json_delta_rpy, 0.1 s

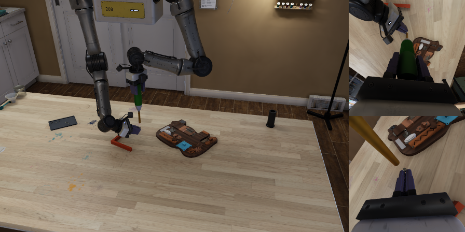R 210 67 816, -51 71 -48, 85 51 -16, 2. L 200 84 1052, 0 0 -100, -89 46 0, 37. Base. Camera 1520 552 1780, -83 -18 -53, -21 98 0

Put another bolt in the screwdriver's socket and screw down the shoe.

{"right": {"grip": 0.00}, "left": {"position": {"x": 0.9, "y": 0.2, "z": -2.3}, "grip": 0.00}}
